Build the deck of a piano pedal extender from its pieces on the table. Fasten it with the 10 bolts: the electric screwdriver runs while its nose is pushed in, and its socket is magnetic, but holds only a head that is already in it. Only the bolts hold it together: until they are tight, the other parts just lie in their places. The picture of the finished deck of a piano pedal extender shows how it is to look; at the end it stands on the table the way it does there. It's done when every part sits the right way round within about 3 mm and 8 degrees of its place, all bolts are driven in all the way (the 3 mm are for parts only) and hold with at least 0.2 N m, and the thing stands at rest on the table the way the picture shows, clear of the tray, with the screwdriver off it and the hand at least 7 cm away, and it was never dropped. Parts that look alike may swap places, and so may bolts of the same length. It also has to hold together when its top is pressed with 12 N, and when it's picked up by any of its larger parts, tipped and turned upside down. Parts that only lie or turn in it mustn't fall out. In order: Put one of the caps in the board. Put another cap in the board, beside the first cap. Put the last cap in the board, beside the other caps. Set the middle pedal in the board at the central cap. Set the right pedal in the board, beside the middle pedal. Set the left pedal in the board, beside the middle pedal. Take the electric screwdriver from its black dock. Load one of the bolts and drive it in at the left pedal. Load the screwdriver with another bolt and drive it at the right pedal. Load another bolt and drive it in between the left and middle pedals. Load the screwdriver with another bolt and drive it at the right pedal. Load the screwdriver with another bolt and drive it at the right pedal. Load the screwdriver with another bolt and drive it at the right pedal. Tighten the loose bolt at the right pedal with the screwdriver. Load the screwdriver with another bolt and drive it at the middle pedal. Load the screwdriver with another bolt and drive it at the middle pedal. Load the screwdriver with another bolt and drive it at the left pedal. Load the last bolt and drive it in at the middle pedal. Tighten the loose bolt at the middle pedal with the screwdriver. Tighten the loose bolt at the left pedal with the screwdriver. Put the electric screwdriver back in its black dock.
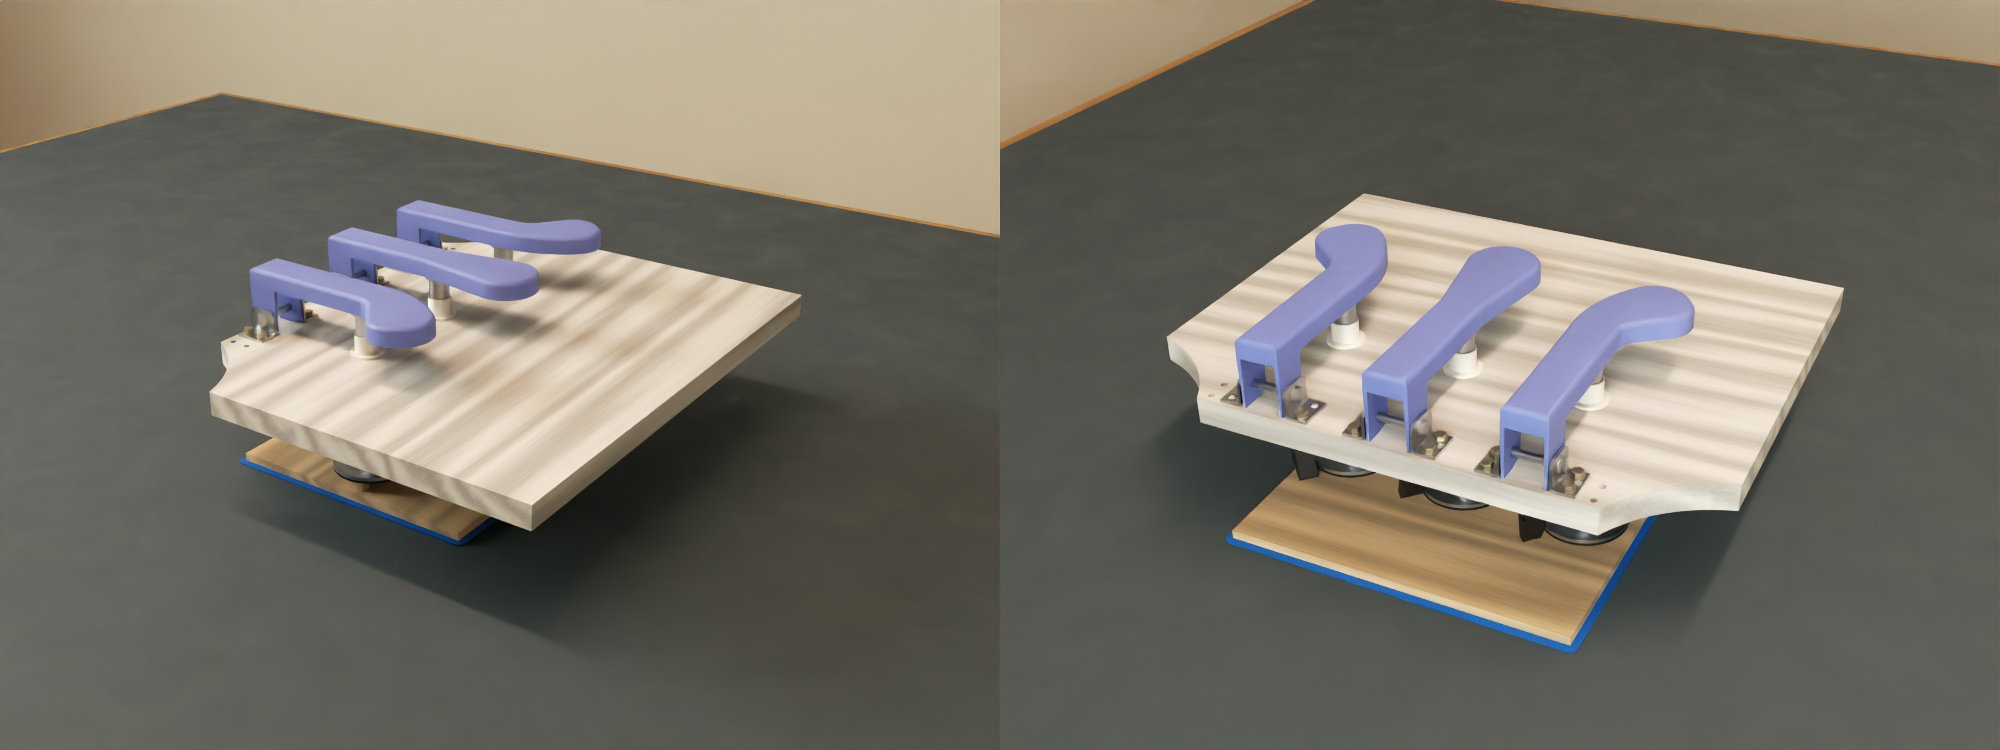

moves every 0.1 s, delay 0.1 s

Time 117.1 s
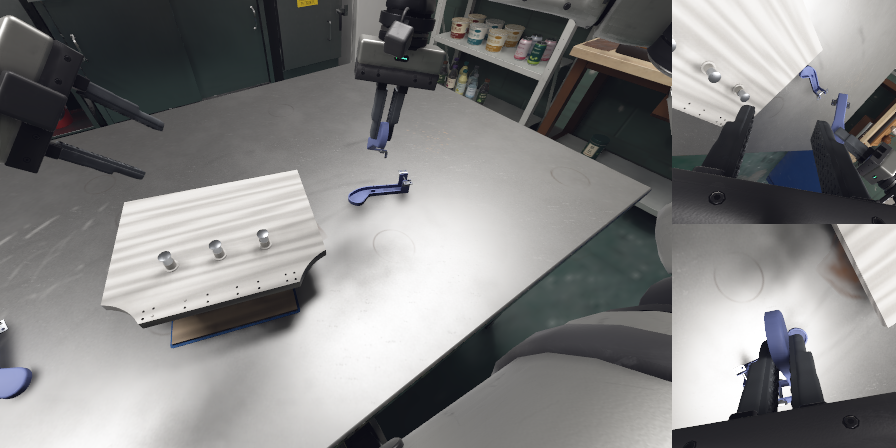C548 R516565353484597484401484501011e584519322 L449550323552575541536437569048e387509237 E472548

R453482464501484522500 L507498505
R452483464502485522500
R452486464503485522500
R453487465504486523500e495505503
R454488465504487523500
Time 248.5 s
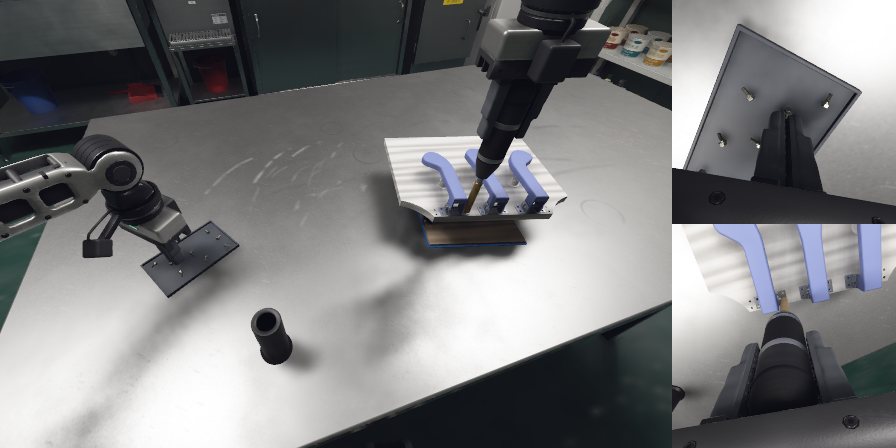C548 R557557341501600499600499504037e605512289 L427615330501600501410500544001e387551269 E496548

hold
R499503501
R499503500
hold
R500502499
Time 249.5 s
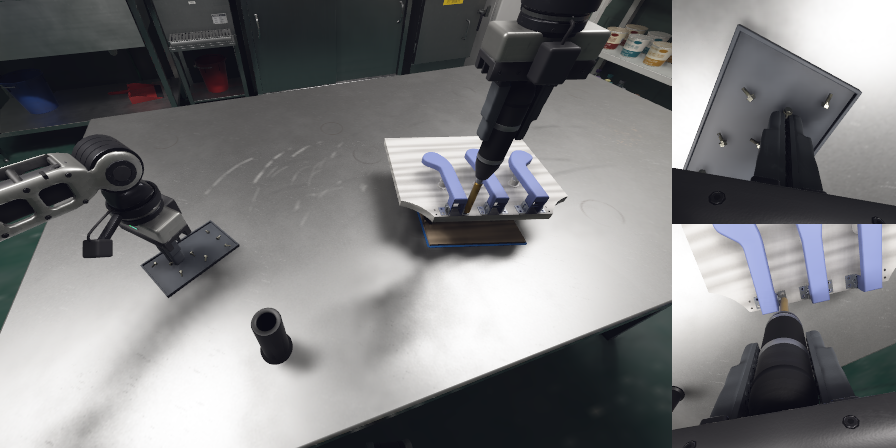C548 R557557341501600500600499504037e606512289 L427615330501600501410500544001e387551269 E496548

hold
hold
hold
hold
hold
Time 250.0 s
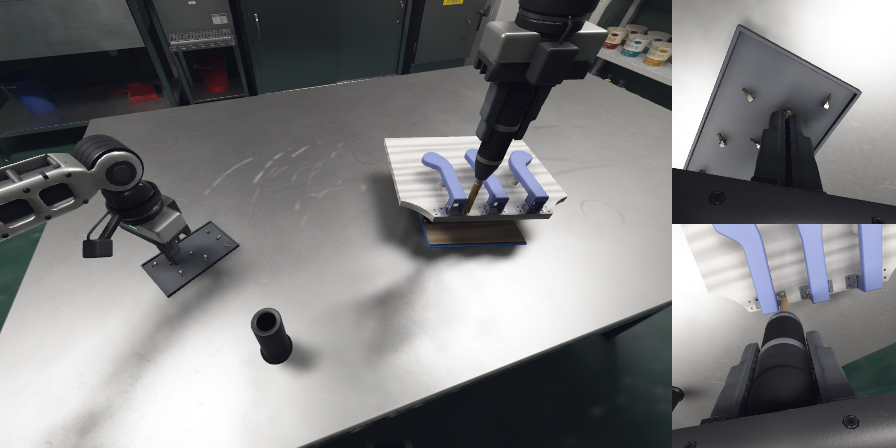C548 R557557341501600499600499504037e605512290 L427615330501600501410500544001e387551269 E496548

hold
hold
hold
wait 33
R500502500 L500500500
R503500498502500503500 L501493499500499500500
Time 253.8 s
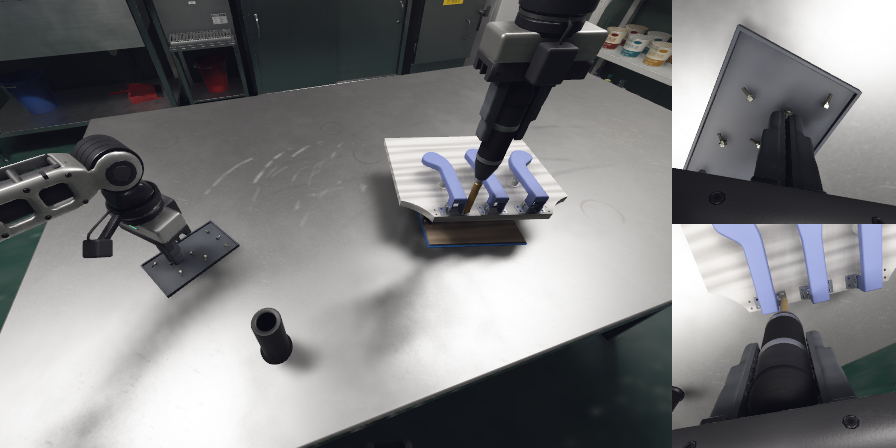C548 R557557341501600499600499504037e605512290 L427615330501600501410500544001e387551269 E496548

R507499496503500506500e515502485 L503486499500497498500
R514500493505500511500 L512485501499491494500
R519501492507500515500 L521489502498483489500
R521503490508500517500 L532490502497476484500e502502502
R521505490509500516500 L538490502496472481500
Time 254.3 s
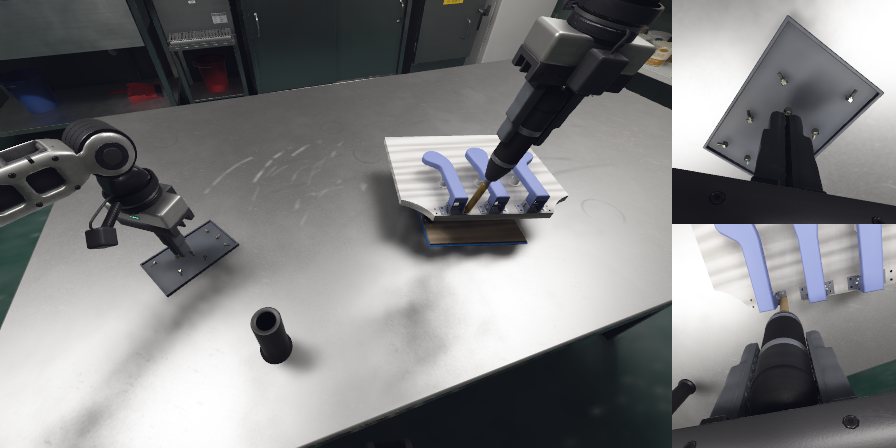C548 R563557338483598508598517505037e615515280 L434609330512599501404511527001e387550269 E496548

R517505491508500514500 L541490503494471479500
R513503493506500511500 L541490503492470479500
R507494496 L540489504489471479500
R502482499499500499500 L540488503487472479500
R496471503496500492500 L540487502485473478500
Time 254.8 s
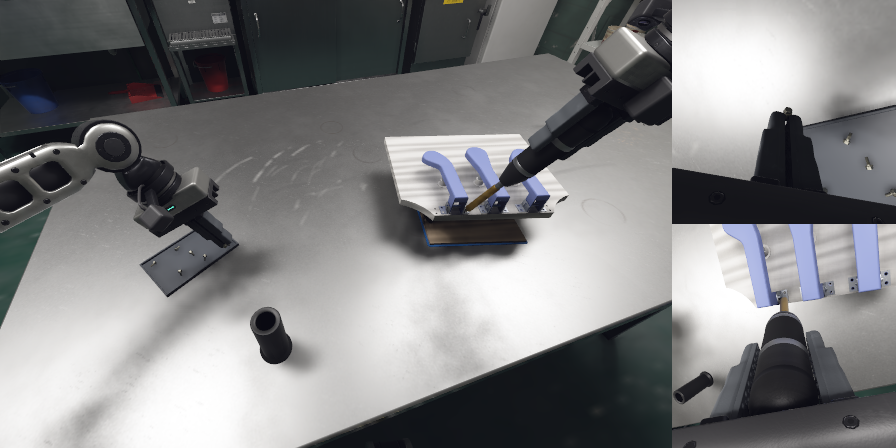C548 R570557334465592518594534507037e625523264 L455602331547588503415545472001e389554270 E496548

R490465505494500488500 L540488502484474478500
R482465506493500486500e475470535 L539488502482476478500e508511501
R474469506493500487500 L539488502480478478500
R465481504495500490500 L537487502478479478500
R457492501497500494500 L537487502476481478500
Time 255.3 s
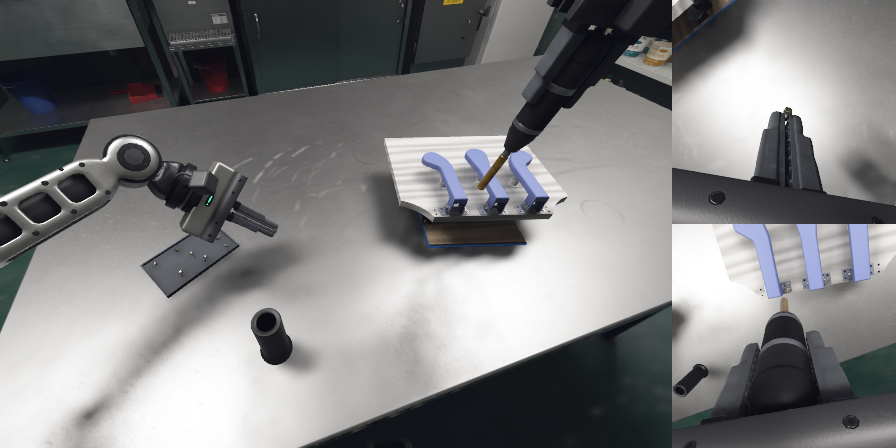C548 R561542337486599506599514505037e615511279 L476597333576564505460553425001e393561270 E496548

R451498500499500496500 L537486502475483478500
R448500500499500497500e467486524 L537486502474485479500
R445502500498500497500 L535487502474487479500
R444502499498500497500 L533487503475490480500
R443502500499500497500e455489522 L526490502480493484500
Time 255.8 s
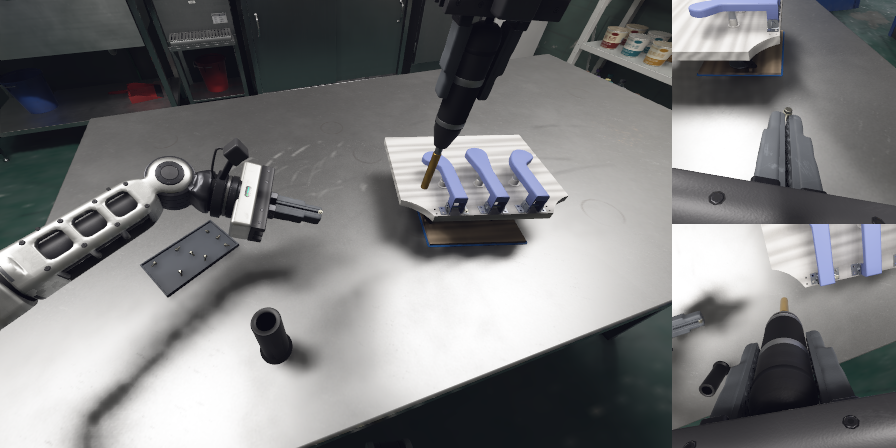C548 R534541337494600503600506504037e597504293 L496589334594533506500517402001e401571272 E496548

R444501501499500497500 L517493501487495489500
R446500500498500497500 L508497500494497495500
R451501499498500497500
R462500499 L500500500500500500500
R474499499500500499500e475496503
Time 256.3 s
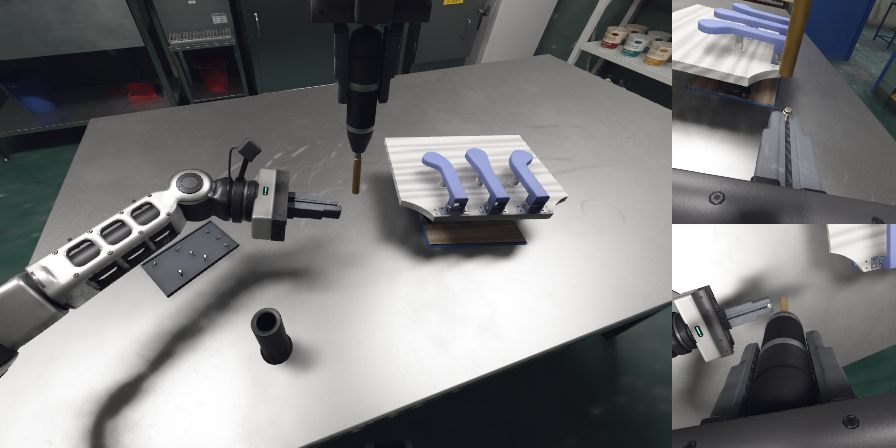C548 R506543337500600500600500504037e571500303 L502587334598521507508500400001e407575272 E496548

R488498500
hold
R500499500
hold
hold
hold
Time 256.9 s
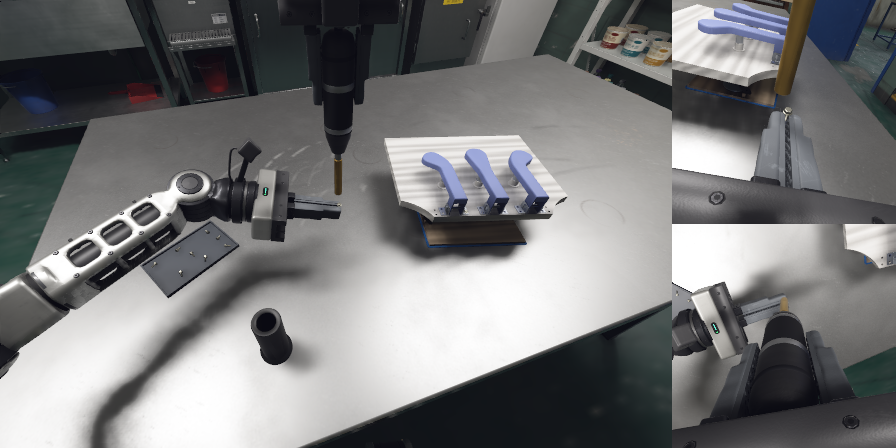C548 R501543337501600500600499504037e564499304 L502587335598521507507500400001e407576272 E496548

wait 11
R501499499
R502502496
R502506493
R502507495
R501505498
R500503500
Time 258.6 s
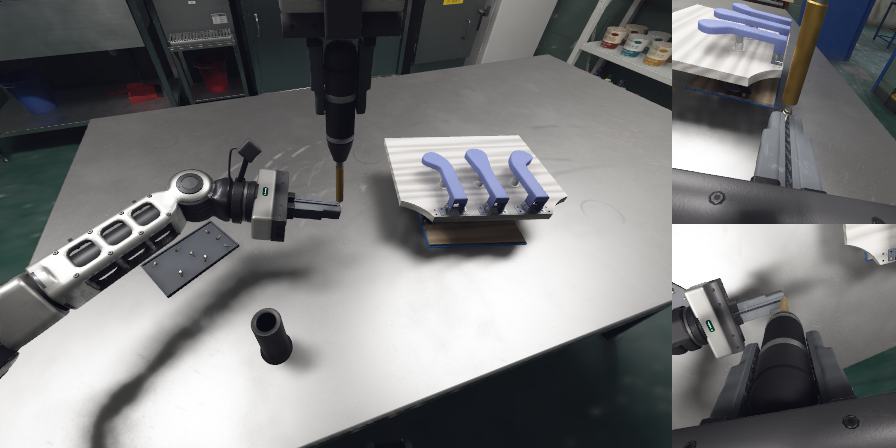C548 R502545335500600500600500504037e566500304 L502587335598521507507500400001e407576272 E496548

R499503500
R500505500
R500507499 L500499500
R501507499
R500507499
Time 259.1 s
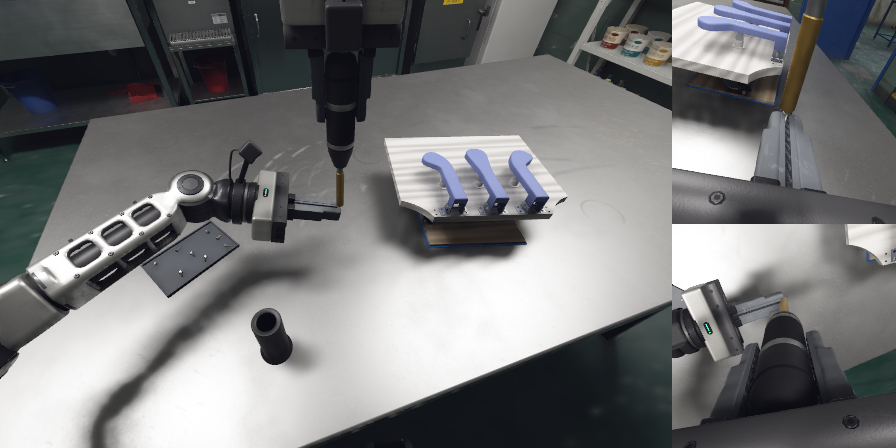C548 R502548335500600500600500504037e567502304 L502588334597521507507500400001e407576272 E496548

R500506500
hold
hold
hold
R501499499
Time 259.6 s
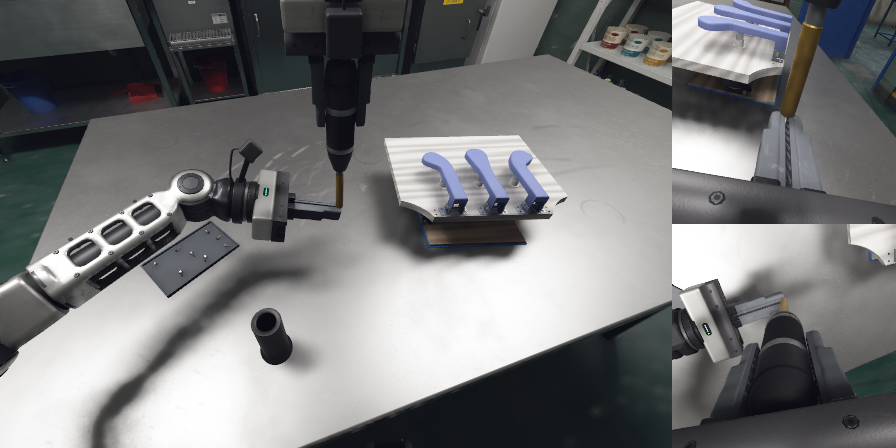C548 R502549335500600500600500504037e567502304 L502588335597522507507500400001e407575272 E496548

R500496499
R500497499
hold
hold
hold
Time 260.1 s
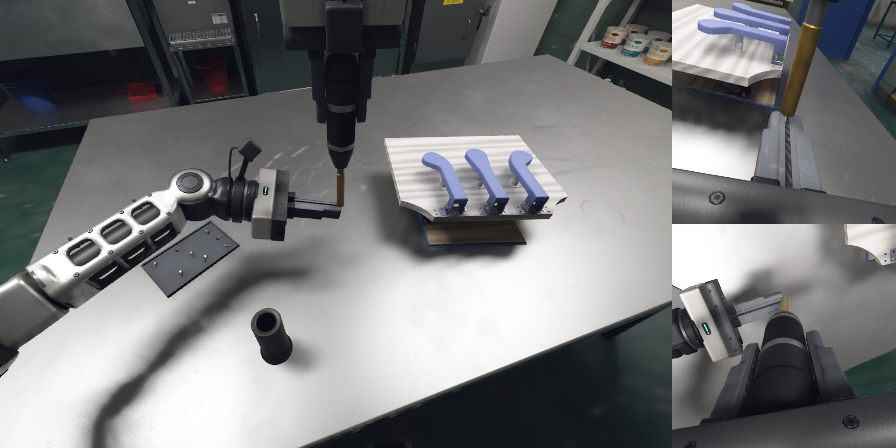C548 R502548335501600500600499504037e567501304 L502587335598521507507500400001e407575272 E496548

hold
R500500500
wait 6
L500500500500500500514
hold
hold
L500501499
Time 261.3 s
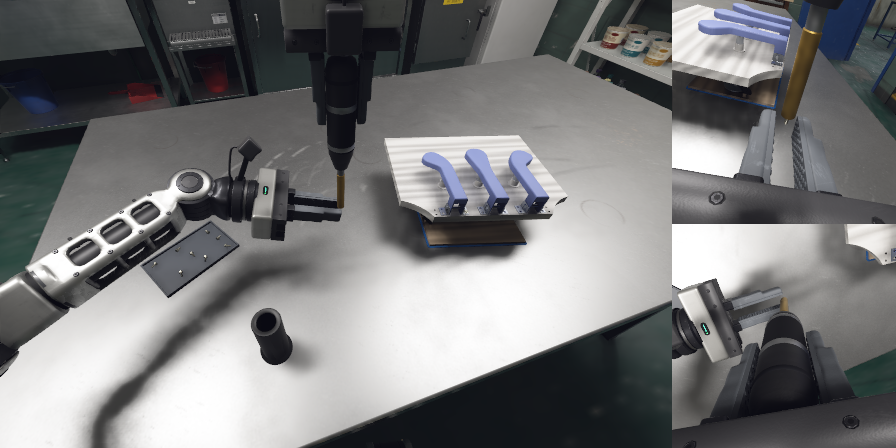C548 R502548335501600500600499504037e567502304 L502587335598521507507500400015e407575272 E496548

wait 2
R500497500 L499500500
R500491500 L492500499
R501483500 L484499498502501500494
R507480500e503490495 L483498496509504503500
R516482502 L488496495518508506500
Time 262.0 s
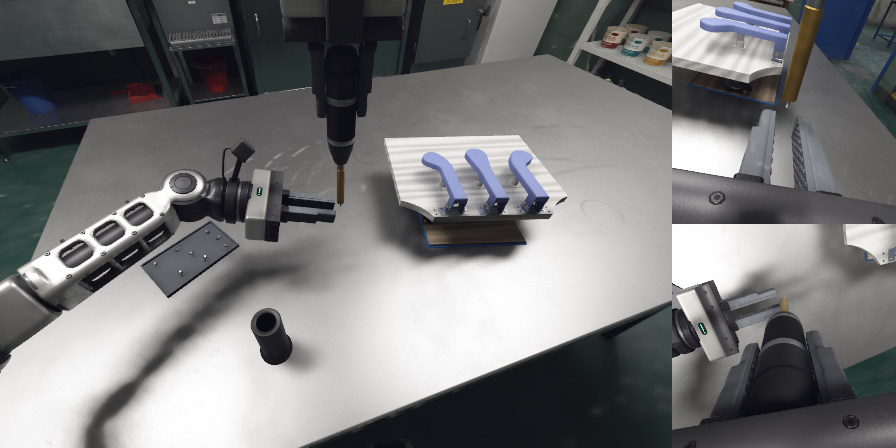C548 R502545335500600500600500504037e566500304 L499587334598521507507501400014e405575270 E496548

R529489504 L492495494525512509500
R539496504 L494495494530515511500e494487508
R547499504e537503490 L493496494532516511500
R551499505 L492497494532517511500
R553498505 L491498494531518511500
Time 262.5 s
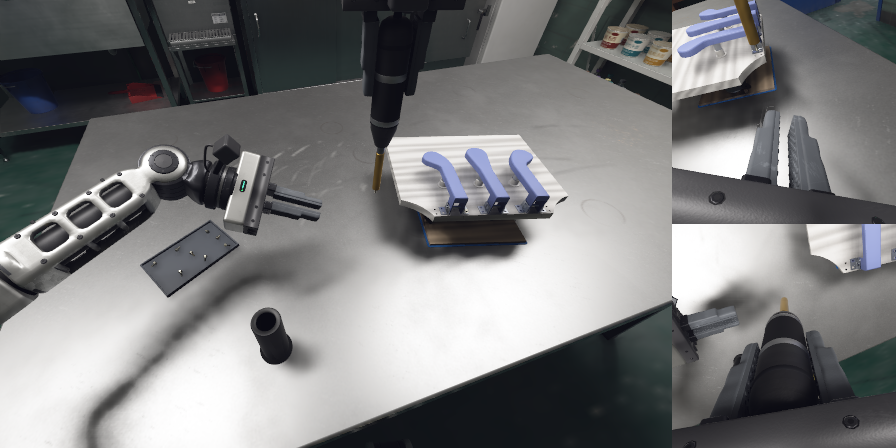C548 R518540337500600500600500504037e579499300 L494584331594535499482545412009e401570272 E496548

R554499504 L489499495530518511500
R554498504e534506482 L487501496530520510500
R554498504 L486502496530521510500
R554497505 L485504497528522510500
R555497504 L485506498527523510500
